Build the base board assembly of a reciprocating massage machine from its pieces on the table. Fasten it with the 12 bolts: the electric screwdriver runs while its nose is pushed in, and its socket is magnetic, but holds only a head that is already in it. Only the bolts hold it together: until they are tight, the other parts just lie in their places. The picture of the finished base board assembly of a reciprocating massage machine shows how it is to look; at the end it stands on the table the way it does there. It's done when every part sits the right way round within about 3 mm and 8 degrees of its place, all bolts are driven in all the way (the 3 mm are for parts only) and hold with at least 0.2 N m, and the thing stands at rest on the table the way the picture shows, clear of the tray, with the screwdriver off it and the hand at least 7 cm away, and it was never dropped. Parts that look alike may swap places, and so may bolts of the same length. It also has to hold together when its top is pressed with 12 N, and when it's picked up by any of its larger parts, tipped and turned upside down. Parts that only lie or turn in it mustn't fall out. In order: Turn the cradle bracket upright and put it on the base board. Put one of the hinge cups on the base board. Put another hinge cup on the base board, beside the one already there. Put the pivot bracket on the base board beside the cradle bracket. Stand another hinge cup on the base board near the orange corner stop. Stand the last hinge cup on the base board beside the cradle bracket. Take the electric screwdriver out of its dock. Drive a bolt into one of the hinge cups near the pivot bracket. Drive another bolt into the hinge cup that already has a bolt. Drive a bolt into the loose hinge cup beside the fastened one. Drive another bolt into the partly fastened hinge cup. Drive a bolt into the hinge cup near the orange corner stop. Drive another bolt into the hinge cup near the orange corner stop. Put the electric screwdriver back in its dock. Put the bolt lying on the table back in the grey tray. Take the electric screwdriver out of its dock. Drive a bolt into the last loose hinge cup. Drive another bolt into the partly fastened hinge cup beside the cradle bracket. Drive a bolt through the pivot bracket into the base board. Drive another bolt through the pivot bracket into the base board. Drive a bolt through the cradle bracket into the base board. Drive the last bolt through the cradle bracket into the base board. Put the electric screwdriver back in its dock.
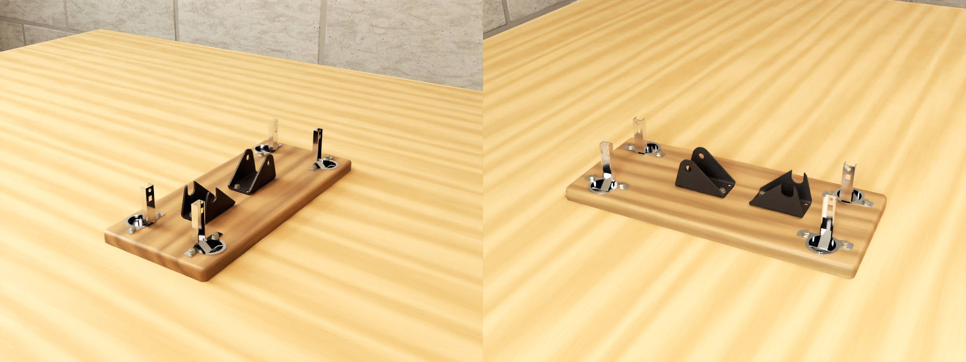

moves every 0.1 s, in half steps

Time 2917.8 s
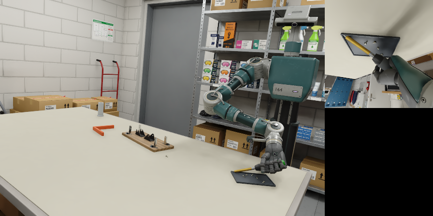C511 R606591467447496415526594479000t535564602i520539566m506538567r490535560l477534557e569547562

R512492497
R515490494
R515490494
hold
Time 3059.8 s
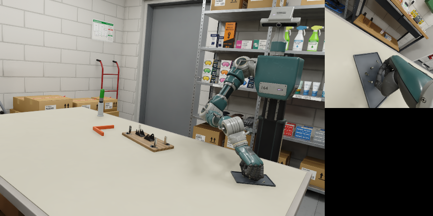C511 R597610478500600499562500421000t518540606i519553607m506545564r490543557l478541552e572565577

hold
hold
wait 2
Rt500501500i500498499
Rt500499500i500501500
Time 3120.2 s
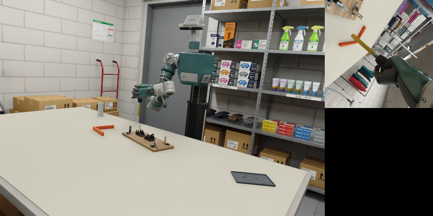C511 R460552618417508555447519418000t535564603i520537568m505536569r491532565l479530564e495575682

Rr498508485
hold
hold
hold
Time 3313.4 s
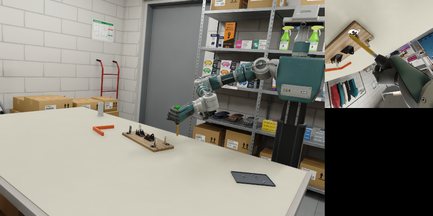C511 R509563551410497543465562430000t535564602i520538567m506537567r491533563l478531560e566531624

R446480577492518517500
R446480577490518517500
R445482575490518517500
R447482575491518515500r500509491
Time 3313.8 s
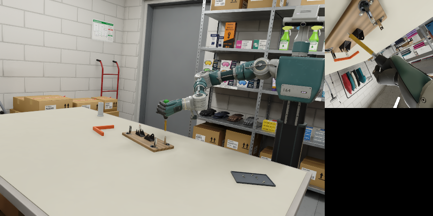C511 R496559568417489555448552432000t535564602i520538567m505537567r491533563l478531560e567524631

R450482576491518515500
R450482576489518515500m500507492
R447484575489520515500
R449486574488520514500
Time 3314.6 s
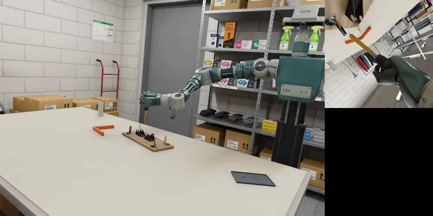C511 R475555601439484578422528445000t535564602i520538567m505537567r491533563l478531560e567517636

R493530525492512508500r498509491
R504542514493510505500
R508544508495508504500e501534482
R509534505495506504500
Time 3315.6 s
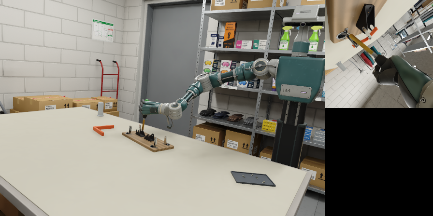C511 R475567604447485583416521450000t535564602i520538567m505537567r490533563l478531560e568527631

hold
R503496501498500501500r499509492
hold
hold
hold
hold
Ri501508490
hold
hold
hold
hold
hold
hold
Rr499509491
hold
hold
hold
Ri500508490
hold
hold
hold
Rm500508493
hold
hold
hold
Rm500507492
hold
Ri501508490
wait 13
Rr500508491
hold
hold
hold
Rr499508491
hold
Rm499507492
hold
hold
Ri501508489r499508491
hold
hold
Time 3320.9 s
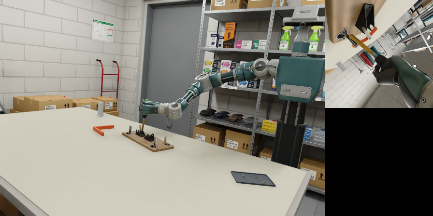C511 R475566604447485583416521450000t535564602i520538567m505537567r491533563l478531560e568527631

Rm500507492
hold
hold
Rr498509491
hold
hold
hold
hold
Ri501508490
hold
Rr499509491
hold
hold
hold
hold
hold
Rr499509492
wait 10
Ri500508490m500507492
hold
hold
hold
hold
Rr499508491
hold
Ri501508490
hold
hold
hold
hold
R504500500
R504504500500500500500
R504506500
R504504500
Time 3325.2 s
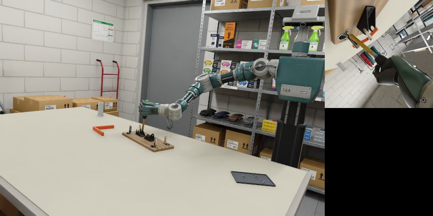C511 R475568604447484583416521450000t535564602i520538567m505537567r491533563l478531560e568528631

R504502500
R504500498
R504500498
R504500498
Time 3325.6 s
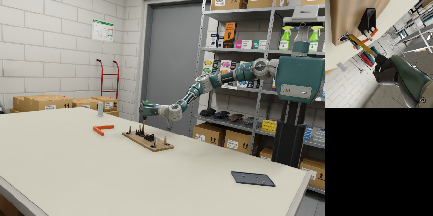C511 R476569604447485583416521450000t535564602i520538567m505537567r491533563l478531560e568529631

hold
R503498501497500499500r500509491
R502498504m500508493
R502496506495500498500
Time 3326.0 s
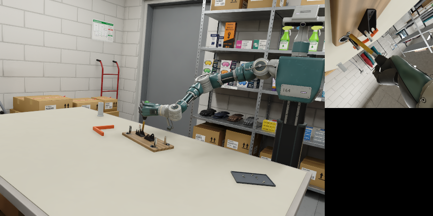C511 R476569604447485583416521450000t535564602i520538567m506537567r491533563l478531560e568529631

R501496506493500499500
R501496506l500510489
R502498506495500498500m500507492r499509491
R502498506495500498500
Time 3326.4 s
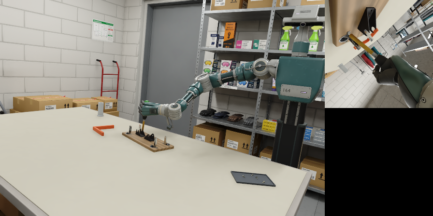C511 R475569605447489584416520449000t535564602i520538567m506537568r491533563l479532560e568527632

R501498506495500498500
R501498506495500498500
R502498506495500498500r498508491
R502498506495500498500l499509488
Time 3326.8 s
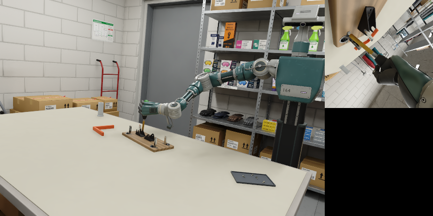C511 R475569606446492584416519449000t535564602i520538567m506537568r491533563l479532561e568526633

R501498506495500498500
R501498506495500498500
R502496506495500498500
R502498506495500498500
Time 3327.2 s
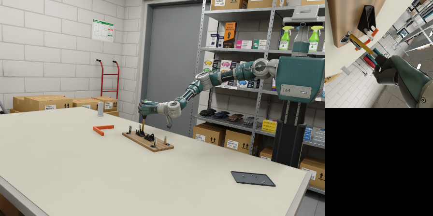C511 R474570608446495584417519448000t535564602i520538567m506537568r490533563l478531560e568524633

R502498506494500501500
R501498506494500501500
R501496506495500498500
R501498506495500498500
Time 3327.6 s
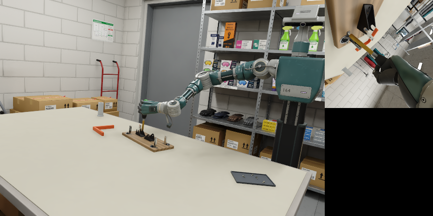C511 R474570609446499584417517447000t535564602i520538567m506537568r490533563l478531560e568523634

R502498506495500498500m499507492
R502498506495500498500
R501498506r499509492
R501498506495500498500
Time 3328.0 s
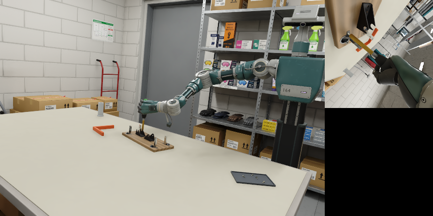C511 R474570610446502584417517447000t535564602i520538567m505537567r490533563l478531560e568522635

R502498506495500498500
R502498506495500498500i501508489m500507492
R502500506496500500500
R502498506496500500500
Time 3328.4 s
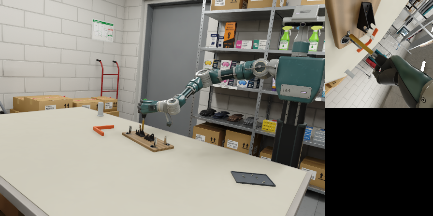C511 R473571611446505584417516446000t535564602i520538567m505537567r491533563l478531560e568521636

R502498506495500498500
R501498506495500498500
hold
Rr500508491
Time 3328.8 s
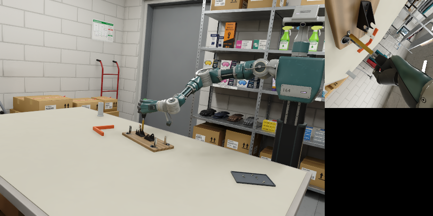C511 R473571612447508584417515446000t535564602i520538567m505537567r491533563l478531560e568520636

Rl499509488
hold
hold
hold
Rm500507492
Rr499509491
hold
hold
hold
Rr498508491
hold
hold
Rl500510487
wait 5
Rr499509492
hold
hold
hold
hold
Rl499510488
Ri500508490
hold
hold
hold
Ri501508490
hold
hold
hold
hold
R502498499
hold
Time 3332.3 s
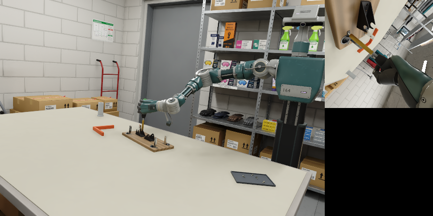C511 R473572612447508584417515446000t535564602i520538567m506537567r491533563l478531560e568520636

R504500498r500509491
R504502500
R504504500500500500500
R504504500
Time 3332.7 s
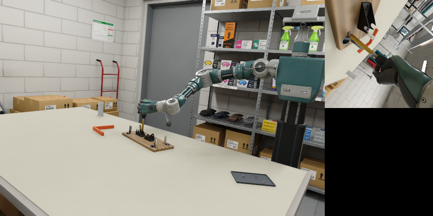C511 R473572612446508584417515446000t535564602i520538567m506537567r491533563l478531560e568520636

R502506499502500499500
R502508499
R504508500503500501500r499508491
hold
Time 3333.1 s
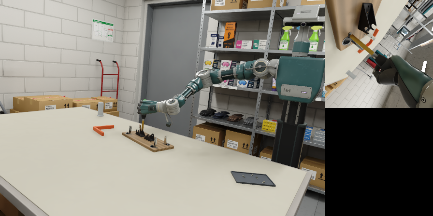C511 R473573612446507584417515446000t535564602i520538567m506537567r491533563l478531560e568521636

Rm500508493
R503506501r498509492
R503508501
hold
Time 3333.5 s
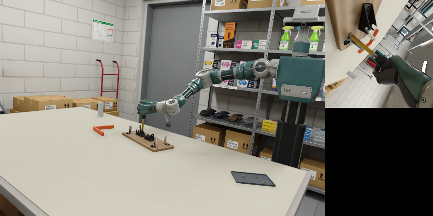C511 R473573612446508584417515446000t535564602i520538567m506537568r490533563l478531560e568522636

hold
hold
hold
R504506500
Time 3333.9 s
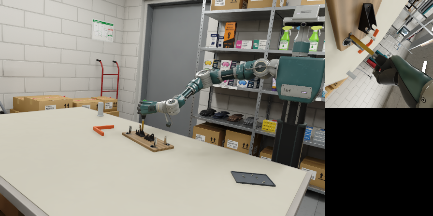C511 R473573612446508584417515446000t535564602i520538567m506537568r490533563l478531560e568522636

R504508500
Rr499508491l499509489
hold
hold
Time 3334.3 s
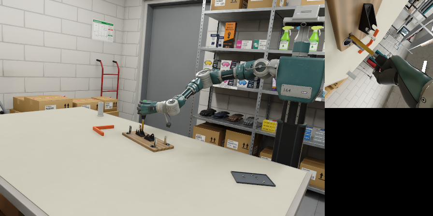C511 R473573612446508584417515446000t535564602i520538567m506537568r490533563l478531560e568522635

R504508500m499507492r500509491
hold
Rl499509488
Rm500507492
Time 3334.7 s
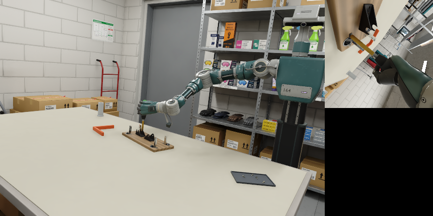C511 R473573612446508584417515446000t535564602i520538567m505537567r491533563l478531560e568522635

R504508500
hold
hold
hold
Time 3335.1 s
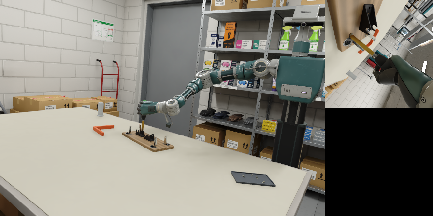C511 R473573612446508584417515446000t535564602i520538567m505537567r491533563l478531560e568522635

R504508500l500510488
hold
hold
Rr499508491
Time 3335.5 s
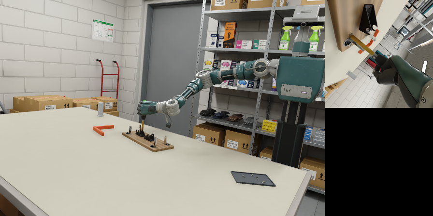C511 R473574612446508584417515446000t535564602i520538567m505537567r491533563l478532560e568522635

hold
hold
hold
hold
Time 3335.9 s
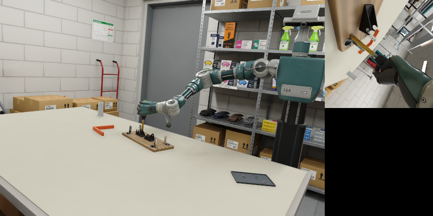C511 R473574612446508584417515446000t535564602i520538567m505537568r491533563l478532561e568522635

hold
Ri501508490m501507492
hold
Rl500509487
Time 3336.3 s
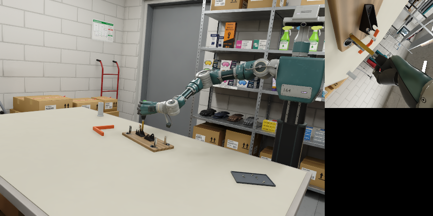C511 R473574612446508584417515446000t535564602i520538567m506537567r491533563l478532560e568522635

Rm500507492l499509487
hold
Rr498509492
hold
hold
hold
hold
Rr499509491
Rl500510487
Rm499507492
hold
hold
Rr500509491
Rl500509488
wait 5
Rm500508493
Rr499509492
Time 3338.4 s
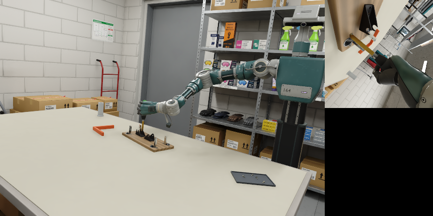C511 R473574612446508584417515446000t535564602i520538567m505537567r491533563l478531560e568522635

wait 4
Rr498508491
Rm501507492
hold
hold
hold
Rm500507492
hold
Rr499509492
hold
hold
Rm499507493r500509491
hold
hold
hold
Ri501508489l500508488
hold
hold
hold
Rr499509491
hold
hold
Rm500507492
hold
hold
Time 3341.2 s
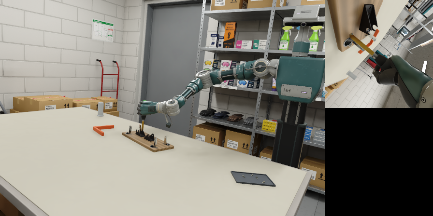C511 R473574612446508584417515446000t535564602i520538567m505537567r490533563l478531560e568522635

Rr498509492
hold
hold
Ri501508490
hold
hold
hold
Rr499509491
hold
hold
Rm501508493
Ri500508490
Rr500509491
hold
hold
Ri501508490m500507493
hold
hold
Rm499507492
hold
Rr499509491
hold
hold
hold
Rr498509492
hold
hold
hold
hold
hold
hold
Rr499509491
hold
Rm500508493
Rr500509491
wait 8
Rr499509491
hold
hold
hold
hold
hold
Ri501508491m501507492
Rr498509492
hold
Rm500507492
hold
hold
Rl500509489
hold
hold
Ri501508490m499507492r499508491
hold
hold
hold
Rr500509491l500508488
hold
hold
hold
hold
hold
Rm500507493
hold
hold
hold
hold
Rr499508491
hold
hold
hold
Rm501507492
hold
hold
hold
hold
Rm500507493
Rr498509492
Rm499507493
hold
hold
hold
hold
Rr499509491
Ri500508490
hold
Rr500509491
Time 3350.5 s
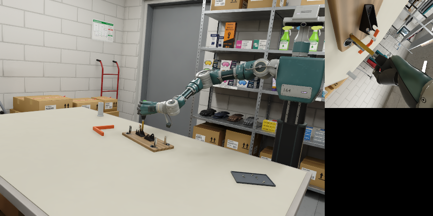C511 R473574612446508584417515446000t535564602i520538567m505537567r491533563l478531560e568522635

hold
Rl500508487
Rm500507492
hold
hold
Ri501508490
hold
hold
Rl501509488
hold
Rr499509491
hold
hold
hold
hold
Rr498509492l500508488
Ri501508489
hold
hold
Rm500508493
hold
hold
hold
Ri501508490r499509491
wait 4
Rr500509491
Rl500509489
hold
hold
hold
Rm500507492
R504504500
R506500498
R508494494505500502500r499509491l499508488
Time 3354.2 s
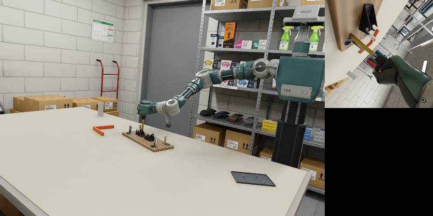C511 R473573612446508584417515446000t535564602i520538567m506537567r491533563l478531560e568522635

R511492485514500507500
R514492472524500511500
R519490464531500513500
R521492458534500514500r498509492
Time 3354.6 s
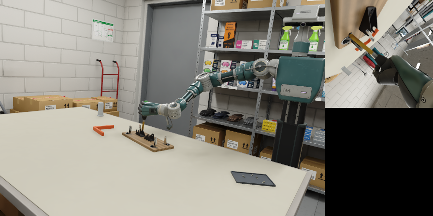C511 R475571608446495584416517448000t535564602i520538567m506537567r491533563l478531560e568527632

R520494459532500515500l500509488
R519494464530500513500
R514482472521498508500
R509468485510498504500
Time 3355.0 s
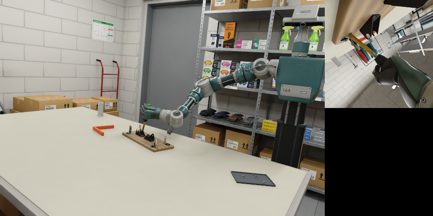C511 R478568599448470580415521452000t535564602i520538567m506537567r490533563l478531560e569534627

R506450498503498501500
R503440501499496498500
R508442494498494494500
R523454482495490493500
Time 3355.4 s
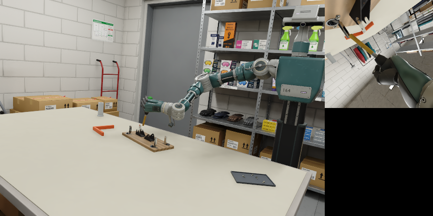C511 R479557598445469578417522450000t535564602i520538567m506537567r490533563l478531560e568526631

R541472463493488494500
R556488448492486492500r499508491
R567500439492484491500
R570502435492484492500
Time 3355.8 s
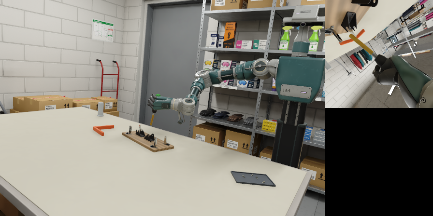C511 R489554587435477572424524439000t535564602i520538567m506537567r491533563l478531560e568522634

R571504433492486492500e499512492
R573504432492486492500
R573504432492486492500
R571506433492486492500
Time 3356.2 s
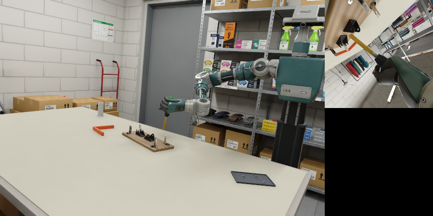C511 R505556572426485565433525430000t535564602i520538567m506537567r491533563l478531560e568526632

R571506433493486494500
R572506435493486494500
R573506432493486494500r500509492
R575504431493488494500
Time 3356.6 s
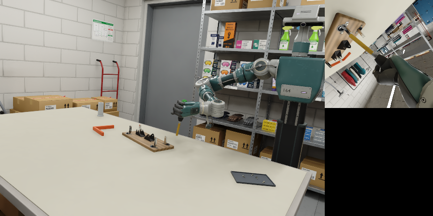C511 R518558559419491558441525423000t535564602i520538567m506537567r491533563l478531560e569535627

R574504429493488494500l500509488e507548456
R576504429494488496500i500508490m499508493
R575506431494488496500
R572506435494488496500
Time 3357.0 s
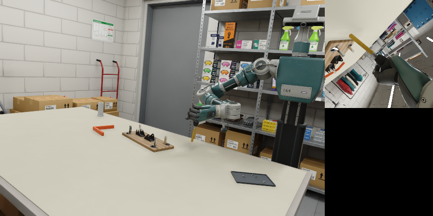C511 R536560541413497550451523416000t535564602i520538567m505537567r491533563l478531560e572547616

R569504438494490496500r499508491
R567504439497492497500e517538443
R566504440497492497500
R564504440495492498500r498509492
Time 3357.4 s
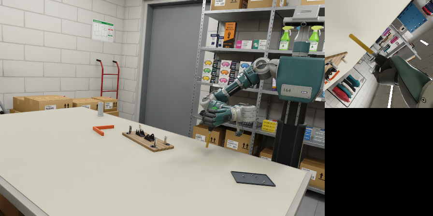C511 R550561527410500544457521412000t535564602i520538567m505537567r491533563l478531560e576556603

R565506442495492498500i501508490m500507493e550556448
R566504441497492497500e574570454
R566504441497492497500e580564453
R565504442497492497500
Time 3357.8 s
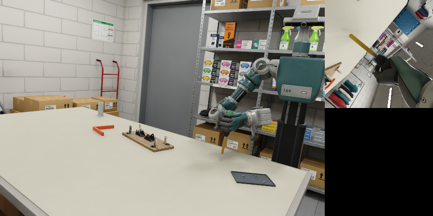C511 R564563514408503539463519409000t535564602i520538567m505537567r490533563l478531560e590569591

R565506442497494497500e553530445
R566504440496494500500e564530447
R567504439497494499500
R566504441497494497500
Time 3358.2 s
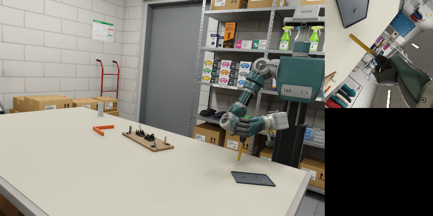C511 R578564501406505535467518407000t535564602i520538567m505537567r490533563l478531560e603576579

R563506445497494497500
R559510449497494497500m500507492r499508491
R543518462497494499500
R526528478496494500500
